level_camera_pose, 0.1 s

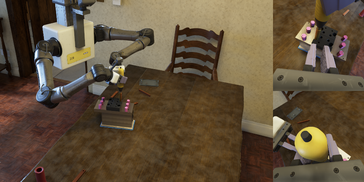R -54 749 1397, 67 47 57, 65 0 -76, 35. L -80 816 1476, 16 49 -86, -98 0 -18, 15. Base. Camera 1046, 2 51 86, 100 -4 0
R486687599567547557565500424035 L480704619516549414402500482015 B500500500

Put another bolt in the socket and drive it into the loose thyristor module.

R486688599567547557564500424020
